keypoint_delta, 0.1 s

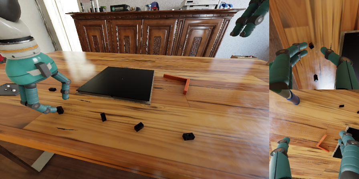R 305 2 248, 0 100 0, -100 0 -7, 126, tips 0 -75 146, 12 74 147, -12 74 147. L -241 193 231, -4 99 12, 34 -10 93, 34, tips 0 26 145, 12 -25 146, -12 -25 146. Base. Camera 999, 0 54 84, 100 0 0

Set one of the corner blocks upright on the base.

R500500500500500500500500501i500500500m500500500 L501501495479498503518501506t500498499i500501500m500501500 B500500500
